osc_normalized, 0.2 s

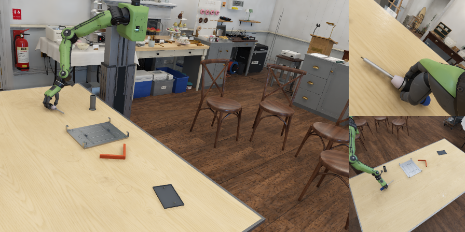R 146 -635 778, 1 -4 -100, 25 -97 4, 26, tips 16 29 123, 23 70 125, 6 70 125, -10 43 56. Base. Camera 2032 -1304 1657, -67 63 -40, 63 76 15

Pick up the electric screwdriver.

[0.000, -0.002, 0.070, 0.000, 0.000, 0.000, 0.77, 0.000, 0.000, 0.000, 0.000, 0.000, 0.000, 0.000, 0.000, 0.000, 0.000, 0.000, 0.000, 0.000, 0.000, 0.000]
